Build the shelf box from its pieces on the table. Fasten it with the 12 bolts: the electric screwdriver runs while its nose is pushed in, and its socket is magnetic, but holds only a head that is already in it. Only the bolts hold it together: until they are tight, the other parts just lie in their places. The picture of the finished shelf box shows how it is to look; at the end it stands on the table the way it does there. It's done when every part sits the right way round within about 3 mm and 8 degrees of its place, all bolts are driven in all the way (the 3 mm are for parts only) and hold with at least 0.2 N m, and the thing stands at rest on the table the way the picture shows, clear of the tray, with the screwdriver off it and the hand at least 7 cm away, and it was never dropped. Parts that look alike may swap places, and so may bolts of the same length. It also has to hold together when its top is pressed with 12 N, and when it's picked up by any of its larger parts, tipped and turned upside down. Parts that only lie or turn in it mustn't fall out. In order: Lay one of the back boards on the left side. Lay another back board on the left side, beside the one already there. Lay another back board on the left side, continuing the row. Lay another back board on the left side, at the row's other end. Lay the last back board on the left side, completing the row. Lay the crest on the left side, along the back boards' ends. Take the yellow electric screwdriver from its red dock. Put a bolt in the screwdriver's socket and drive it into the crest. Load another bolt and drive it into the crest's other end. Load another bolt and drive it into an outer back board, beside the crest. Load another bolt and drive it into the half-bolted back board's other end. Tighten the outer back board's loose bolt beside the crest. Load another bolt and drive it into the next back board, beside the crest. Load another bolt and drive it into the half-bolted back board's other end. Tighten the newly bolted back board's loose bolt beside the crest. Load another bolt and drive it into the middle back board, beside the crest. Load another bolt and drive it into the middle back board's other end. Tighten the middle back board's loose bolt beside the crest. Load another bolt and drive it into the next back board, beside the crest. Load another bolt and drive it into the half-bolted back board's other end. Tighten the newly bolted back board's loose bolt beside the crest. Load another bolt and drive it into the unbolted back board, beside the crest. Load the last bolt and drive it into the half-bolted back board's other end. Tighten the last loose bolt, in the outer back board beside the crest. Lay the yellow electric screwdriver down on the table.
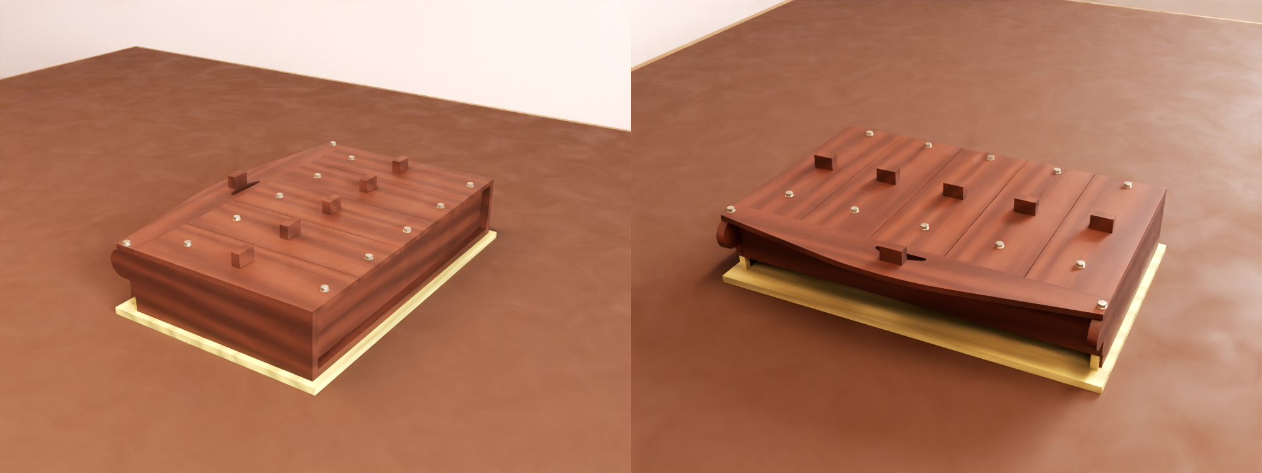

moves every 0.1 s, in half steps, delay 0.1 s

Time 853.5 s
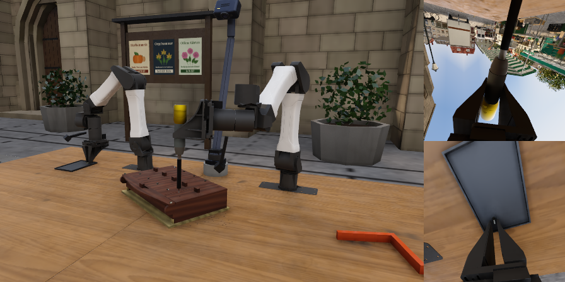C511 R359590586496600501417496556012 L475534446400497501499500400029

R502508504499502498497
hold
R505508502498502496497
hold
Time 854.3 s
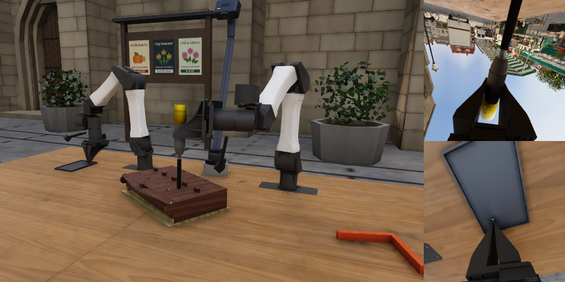C511 R359590586496600501417496556002 L475534446400497501499500400029

R491474504505498511500
R478458499506494519507
R465444489508488527500
R450438476509480531500
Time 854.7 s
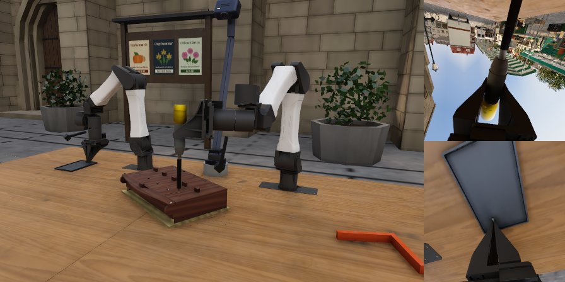C511 R359588586493600502417493555002 L475534446400497501499500400029

R439446457507470532500
R432464429503460527500
R428478409500452524500
R428480396498448525500
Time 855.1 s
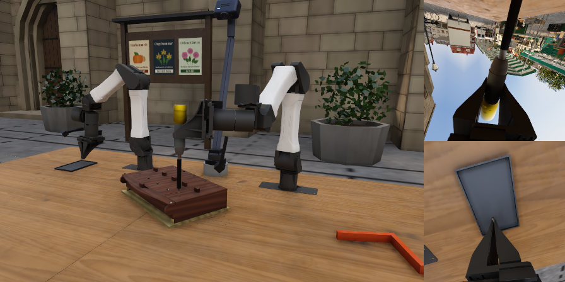C511 R354583580484599503412484545002 L475534446400497501499500400029

R430480386498446525500
R439484381495446524500
R446484377495446524500
R453482374495446524500
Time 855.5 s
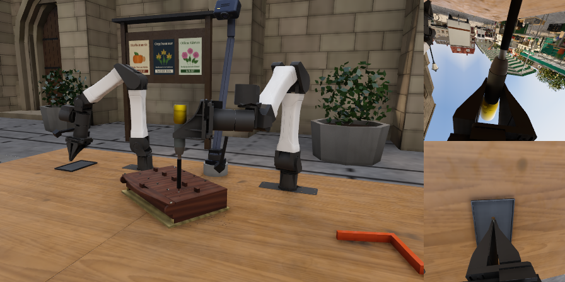C511 R347582563476597497405477522002 L475534446400497501499500400029

R459482372495446524500
R468480372494448522500
R474480372493448523500
R482480368492448521500
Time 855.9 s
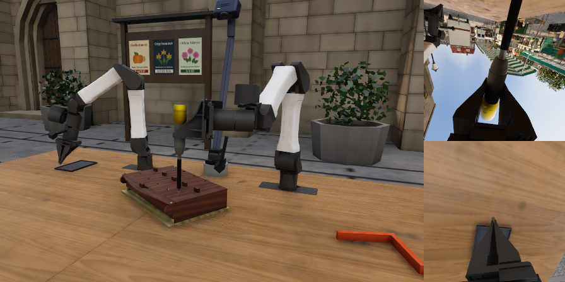C511 R345581546470595489405470499002 L475534446400497501499500400029

R490480362490446522500
R499478358490446522500
R506476355488444523500
R516474353488444523500
